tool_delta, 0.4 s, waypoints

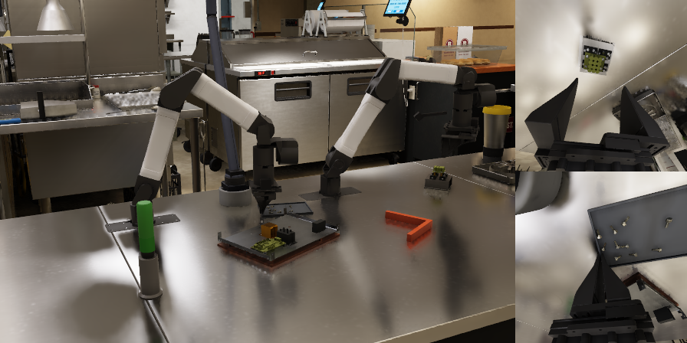R 2 532 1524, -1 100 -2, 99 1 14, 3. L 600 425 1771, 5 99 10, 43 -12 89, 74. Camera 1307, 0 26 96, 100 2 0

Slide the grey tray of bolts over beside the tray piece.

R517536499501500526497 L500500500500500500500
